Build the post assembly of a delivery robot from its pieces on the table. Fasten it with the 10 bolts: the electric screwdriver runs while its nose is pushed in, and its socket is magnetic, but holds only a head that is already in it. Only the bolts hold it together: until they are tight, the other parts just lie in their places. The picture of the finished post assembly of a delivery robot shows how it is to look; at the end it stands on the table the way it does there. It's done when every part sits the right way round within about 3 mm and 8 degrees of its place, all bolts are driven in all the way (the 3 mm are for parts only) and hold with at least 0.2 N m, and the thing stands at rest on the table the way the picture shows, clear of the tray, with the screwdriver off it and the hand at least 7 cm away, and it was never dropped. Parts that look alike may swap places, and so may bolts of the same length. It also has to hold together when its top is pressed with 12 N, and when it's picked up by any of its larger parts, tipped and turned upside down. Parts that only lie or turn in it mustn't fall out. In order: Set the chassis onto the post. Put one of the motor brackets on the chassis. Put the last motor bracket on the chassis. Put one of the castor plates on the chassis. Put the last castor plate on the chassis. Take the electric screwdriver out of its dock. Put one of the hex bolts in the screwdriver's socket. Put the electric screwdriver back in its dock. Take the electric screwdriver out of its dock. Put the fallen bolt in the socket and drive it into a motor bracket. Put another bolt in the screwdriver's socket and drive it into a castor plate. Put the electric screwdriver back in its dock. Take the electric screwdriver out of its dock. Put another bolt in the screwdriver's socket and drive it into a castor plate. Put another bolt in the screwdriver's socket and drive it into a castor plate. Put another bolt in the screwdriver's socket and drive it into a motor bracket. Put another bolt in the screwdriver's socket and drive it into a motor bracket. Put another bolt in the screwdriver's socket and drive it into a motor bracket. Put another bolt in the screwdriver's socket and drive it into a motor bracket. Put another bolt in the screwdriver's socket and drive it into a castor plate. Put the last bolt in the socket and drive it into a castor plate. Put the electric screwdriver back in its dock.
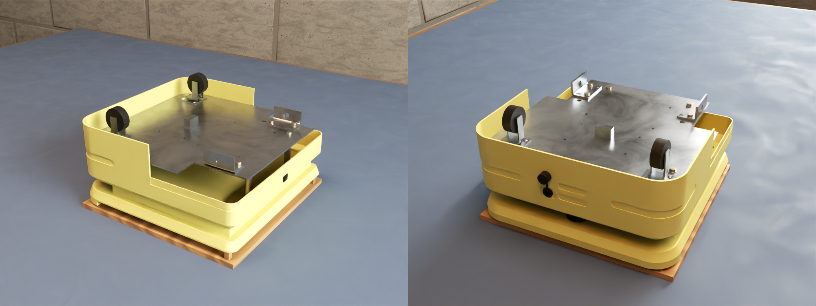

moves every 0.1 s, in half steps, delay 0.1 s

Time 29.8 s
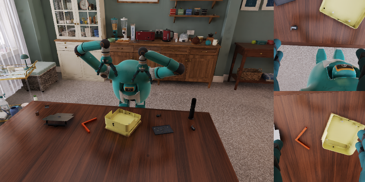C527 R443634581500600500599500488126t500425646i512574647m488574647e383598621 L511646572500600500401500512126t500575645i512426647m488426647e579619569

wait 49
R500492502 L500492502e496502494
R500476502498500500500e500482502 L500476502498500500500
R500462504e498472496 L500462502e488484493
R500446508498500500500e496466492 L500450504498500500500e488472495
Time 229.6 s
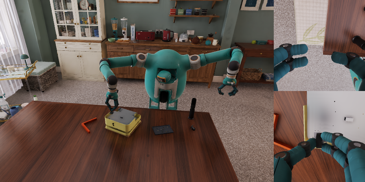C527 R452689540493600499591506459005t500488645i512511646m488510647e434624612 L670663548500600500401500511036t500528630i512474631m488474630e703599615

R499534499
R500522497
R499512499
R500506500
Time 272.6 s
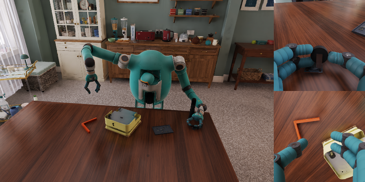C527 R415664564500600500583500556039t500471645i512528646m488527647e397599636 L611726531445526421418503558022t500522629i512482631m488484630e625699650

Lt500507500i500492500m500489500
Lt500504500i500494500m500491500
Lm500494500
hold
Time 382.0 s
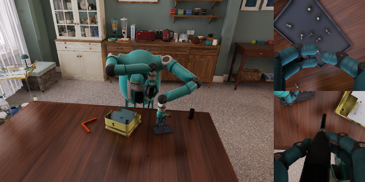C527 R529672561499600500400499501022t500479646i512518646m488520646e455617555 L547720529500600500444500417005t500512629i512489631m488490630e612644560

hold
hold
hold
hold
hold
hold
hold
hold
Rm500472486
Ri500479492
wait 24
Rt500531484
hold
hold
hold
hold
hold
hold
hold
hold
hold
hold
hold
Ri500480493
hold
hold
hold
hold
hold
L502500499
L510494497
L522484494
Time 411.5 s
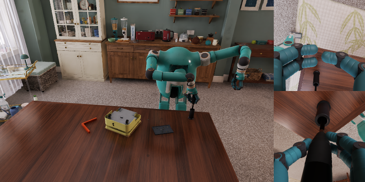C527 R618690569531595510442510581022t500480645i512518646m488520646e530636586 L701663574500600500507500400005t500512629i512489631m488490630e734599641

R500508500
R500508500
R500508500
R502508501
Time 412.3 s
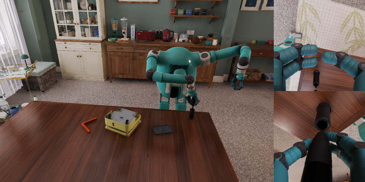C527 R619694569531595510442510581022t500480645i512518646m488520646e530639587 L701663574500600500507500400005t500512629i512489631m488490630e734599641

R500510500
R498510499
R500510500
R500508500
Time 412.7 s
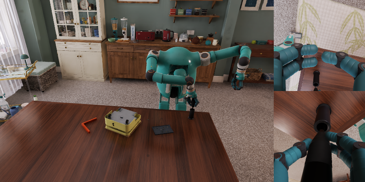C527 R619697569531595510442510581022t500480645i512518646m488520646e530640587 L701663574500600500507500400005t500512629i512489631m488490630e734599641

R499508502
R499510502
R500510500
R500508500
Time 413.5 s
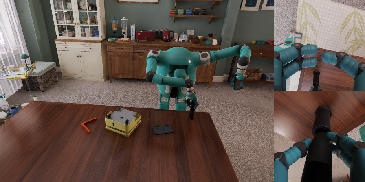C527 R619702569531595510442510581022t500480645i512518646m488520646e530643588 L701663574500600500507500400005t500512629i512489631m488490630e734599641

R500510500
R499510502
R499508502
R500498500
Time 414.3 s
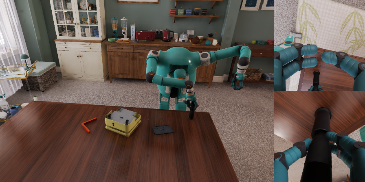C527 R618704569530595510442510581022t500480645i512518646m488520646e530644588 L701663574500600500507500400005t500512629i512489631m488490630e734599641

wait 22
Rt500525489i500483494m500476489
Rt500519493i500487496m500480492
R500500500t500510497i500493498m500489496
Rt500501500i500499500m500499500
Rt500500499i500501500m500501500
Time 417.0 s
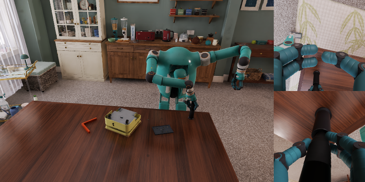C527 R619704569531595510442510581023t500478646i512518646m488520646e530644588 L701663574500600500507500400005t500512629i512489631m488490630e734599641

Rt500499499i500503500m500502500
hold
Ri500502500
Rt500498500i500507501m500503500
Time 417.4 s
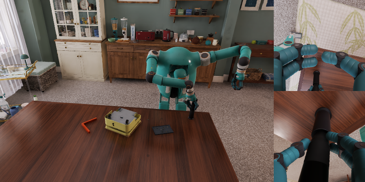C527 R619704569530595510442510581029t500476646i512520646m488523646e530644588 L701663574500600500507500400005t500512629i512489631m488490630e734599641

Rt500497500i500507500m500504500
Rt500497500m500504500
Ri500502500m500501500
Rt500493500i500506500m500506500
Rt500490500i500509500m500509500
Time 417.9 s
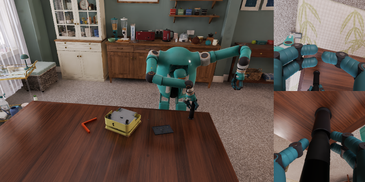C527 R619704569531595510442510581037t500473646i512527646m488527646e530644588 L701663574500600500507500400005t500512629i512489631m488490630e734599641

Rt500492500
hold
hold
hold
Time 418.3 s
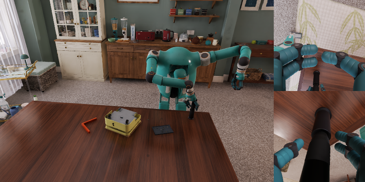C527 R619704569531595510442510581055t500463646i512536646m488536646e530644588 L701663574500600500507500400005t500512629i512489631m488490630e734599641

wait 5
Rt500497500i500503500m500503500
R500492500t500495500i500505500m500505500
R500480500t500495500m500505500
R498464499
R498452499
R500442500
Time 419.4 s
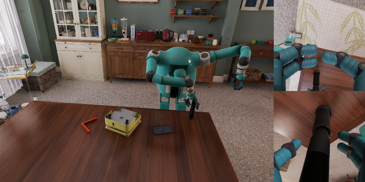C527 R618700569531595510442510581064t500458646i512540646m488540646e530642587 L701663574500600500507500400005t500512629i512489631m488490630e734599641

R500438500t500497500i500504500m500503500
R500438500499500502500t500495500i500506500m500505500
R499442502498500506500
R499450502495500517500
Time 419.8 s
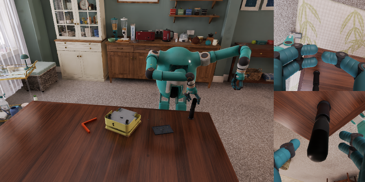C527 R618686569530595510442510581070t500456646i512543646m488543646e530635586 L701663574500600500507500400005t500512629i512489631m488490630e734599641

R502458501490500526500
R506468502490500532500
R505478504490500531500
R503486503493500523500
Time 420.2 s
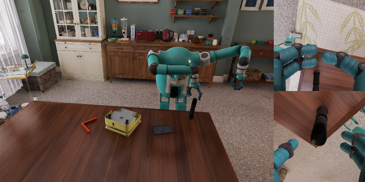C527 R618677569513599504441505581075t500453646i512546646m488545646e538623585 L701663574500600500507500400005t500512629i512489631m488490630e734599641

R502492501495500517500
hold
R502498501
hold
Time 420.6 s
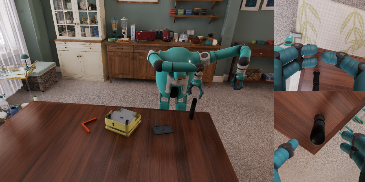C527 R619675569500600500441500580075t500453646i512546646m488545646e545618585 L701663574500600500507500400005t500512629i512489631m488490630e734599641

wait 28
R500502500
R503508499499500502500
R507518498t500504500i500495500m500495500
R513534500501500503500t500505500
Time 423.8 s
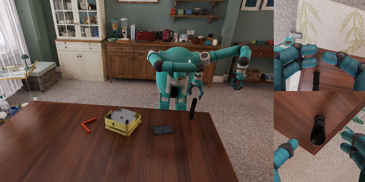C527 R619676569500600500441500581075t500453646i512546646m488545646e546619585 L701663574500600500507500400005t500512629i512489631m488490630e734599641

R515548500503500503500t500505500i500495500m500495500
R508558500t500505500i500495500m500496500
R502568501t500508499i500493500m500494500
R498570499t500518497i500486499m500486499
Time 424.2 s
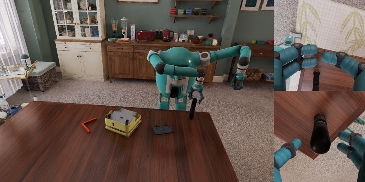C527 R621688569498600501441498580062t500460646i512539646m488539646e549624585 L701663574500600500507500400005t500512629i512489631m488490630e734599641

R498566499t500520496i500484498m500483498
R499554502t500525493i500479495m500478495
R499542502t500492502i500505501m500505501
R498528499t500485504i500508502
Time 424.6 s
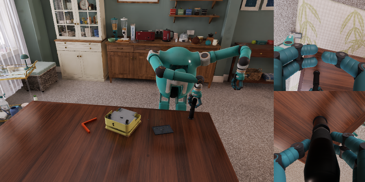C527 R621700569498600501441498580028t500479642i512526644m488523644e550632586 L701663574500600500507500400005t500512629i512489631m488490630e734599641

R498522499t500483504i500509503m500513503
Rt500494501i500504501m500505501
R501500503t500500499i500501500m500501500
Rt500502499i500499499
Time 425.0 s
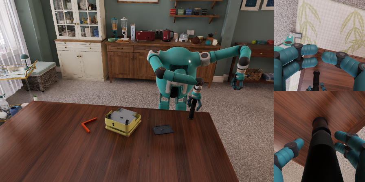C527 R621704569498600501441498581053t500464646i512534647m488534647e550634586 L701663574500600500507500400005t500512629i512489631m488490630e734599641

R500500500
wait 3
R500502500
R500508500
R500512500
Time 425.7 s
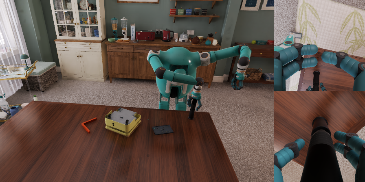C527 R621704569498600501441498581051t500465645i512533646m488533647e550634586 L701663574500600500507500400005t500512629i512489631m488490630e734599641

R500512500
R499512502
R499512502
R497512501
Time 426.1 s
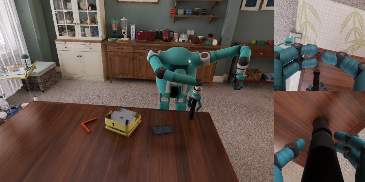C527 R621705569498600501441499581051t500465645i512533646m488533647e550635586 L701663575500600500507500400005t500512629i512489631m488490630e734599641

hold
R497512503
R497510503
Rt500504500i500495500m500495500
hold
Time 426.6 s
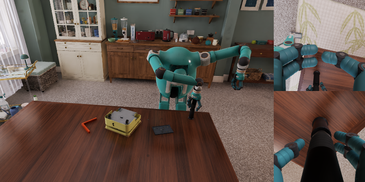C527 R621705569498600501441498581050t500466645i512533646m488533647e550635586 L701663575500600500507500400005t500512629i512489631m488490630e734599641

Rt500504500m500495500
Rt500504500i500495500m500495500
R499510502t500504500m500495500
Rt500504500i500495500m500495500
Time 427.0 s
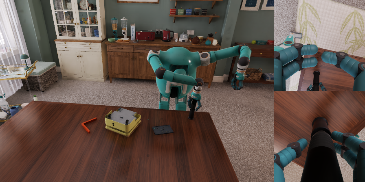C527 R621705569498600501441498581039t500471645i512527646m488527647e550635586 L701663575500600500507500400005t500512629i512489631m488490630e734599641

Rt500504500i500495500m500495500
Rt500504500i500501500m500495500
Rt500504500i500501500m500495500
Rt500504500m500495500
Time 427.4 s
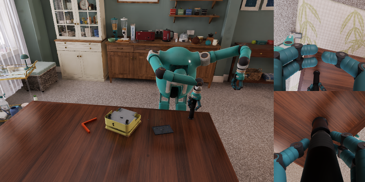C527 R621705570498600501441498581031t500476645i512526647m488521647e550635586 L701663575500600500507500400005t500512629i512489631m488490630e734599641

Rt500504500m500494500
Rt500504501m500500499
Rt500504500
Rt500505498i500495499m500493498
Rt500517492i500485495m500482494
Rt500527486i500476492m500474490
R497512501t500529484i500475491m500474489
Rt500530484i500475491m500474489
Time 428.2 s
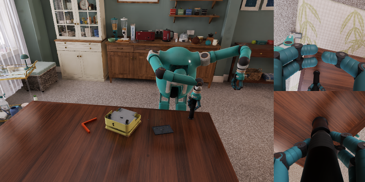C527 R621705570498600501441498580021t500482645i512524646m488516646e550635586 L701663575500600500507500400005t500512629i512489631m488490630e734599641

Rm500475489
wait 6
Rt500520491i500484495m500484494e500494500
Rt500505498i500496499m500496499
Rt500499500i500501500m500501500
Rt500498500i500502500m500502500
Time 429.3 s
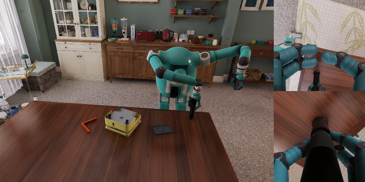C527 R621705570498600501441498580022t500481645i512524646m488516647e550633586 L701663575500600500507500400005t500512629i512489631m488490630e734599642

Rt500497500i500503500m500503500
Rt500495500i500505500m500506500
Rt500487500i500512500m500517499
Rt500489500i500508500m500516499
Ri500503500m500509499
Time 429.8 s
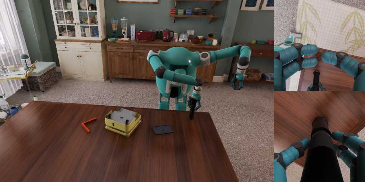C527 R621705570498600501441498581037t500473645i512531647m488525647e550633586 L701663575500600500507500400005t500512629i512489631m488490630e734599641

Ri500498500m500502500
Ri500498500
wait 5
R500510500
R500506500
R500502500
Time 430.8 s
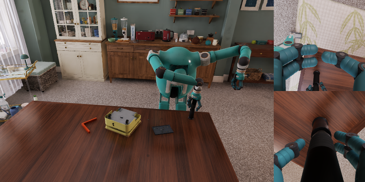C527 R621705569498600501441498581050t500466645i512533647m488533647e550633586 L701663575500600500507500400005t500512629i512489631m488490630e734599641

R500498500
R500494500
R500494500
hold
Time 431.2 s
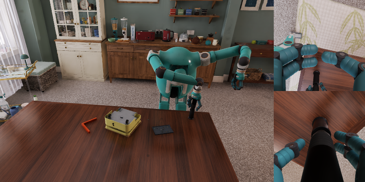C527 R621704569498600501441498580050t500466645i512533647m488533647e550633586 L701663574500600500507500400005t500512629i512489631m488490630e734599642

hold
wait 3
R496504499
R495510496
R495512496
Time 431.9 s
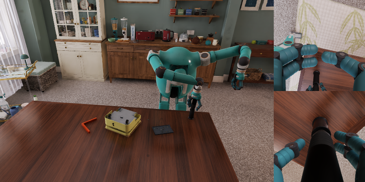C527 R620704569498600501441498581050t500466645i512533647m488533647e550633586 L701663574500600500507500400005t500512629i512489631m488490630e734599642

R498512499
R497514501
R497514501500500500500
R497512501
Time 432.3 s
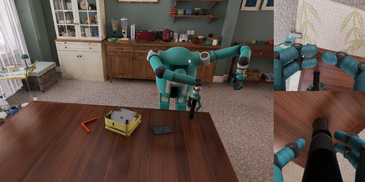C527 R620705569498600501441499581050t500466645i512533647m488533647e550633586 L701663575500600500507500400005t500512629i512489631m488490630e734599641

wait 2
Rt500502500i500497500m500498500
R497510503t500505500i500495500m500495500
Ri500495500
Rt500505500i500495500m500495500
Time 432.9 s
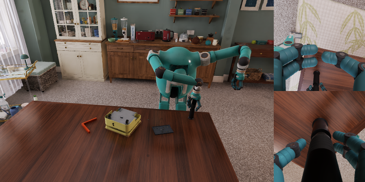C527 R620705569499600501441499581043t500470645i512530647m488530647e549633586 L701663575500600500507500400005t500512629i512489631m488490630e734599641

Rt500505500i500495500m500495500
Rt500505500i500495500m500495500
Rt500504500i500495500m500495500
Rt500504500i500495500m500495500
